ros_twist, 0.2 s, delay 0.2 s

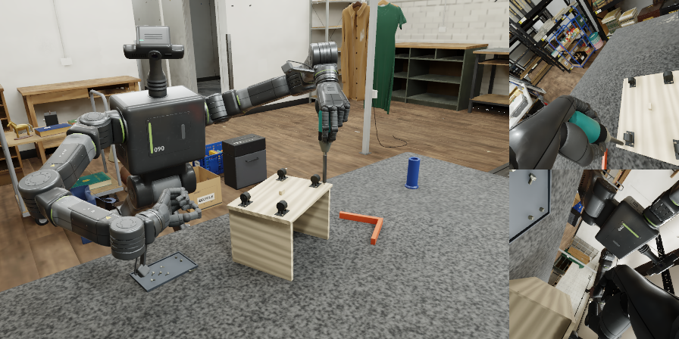R 516 -105 166, 15 99 -7, -99 16 4, 1, tips 18 35 106, 18 59 108, 6 43 74, -10 40 66, -21 39 60. L 619 224 309, 0 -1 -100, -87 50 0, 29, tips 15 -23 124, 23 -66 125, 6 -66 125, -10 -43 56, -22 -42 51. Base. Camera 1336 -492 600, -77 53 -35, 57 82 -4

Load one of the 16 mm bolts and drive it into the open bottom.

right_twist: {linear: {x: 0.000, y: 0.000, z: 0.000}, angular: {x: 0.00, y: 0.00, z: 0.00}}
right_gripper: {position: 0.001}
right_thumb: {thumb_x: 0.000, thumb_y: 0.000, thumb_z: 0.000}
right_index: {index_x: 0.000, index_y: 0.000, index_z: 0.000}
right_middle: {middle_x: 0.000, middle_y: 0.000, middle_z: 0.000}
right_ring: {ring_x: 0.000, ring_y: 0.000, ring_z: 0.000}
right_little: {little_x: 0.000, little_y: 0.000, little_z: 0.000}
left_twist: {linear: {x: 0.000, y: 0.000, z: 0.000}, angular: {x: 0.00, y: 0.00, z: 0.00}}
left_gripper: {position: 0.014}
left_thumb: {thumb_x: 0.000, thumb_y: 0.000, thumb_z: 0.000}
left_index: {index_x: 0.000, index_y: 0.000, index_z: 0.000}
left_middle: {middle_x: 0.000, middle_y: 0.000, middle_z: 0.000}
left_ring: {ring_x: 0.000, ring_y: 0.000, ring_z: 0.000}
left_little: {little_x: 0.000, little_y: 0.000, little_z: 0.000}
cmd_vel: {linear: {x: 0.000, y: 0.000}, angular: {z: 0.00}}
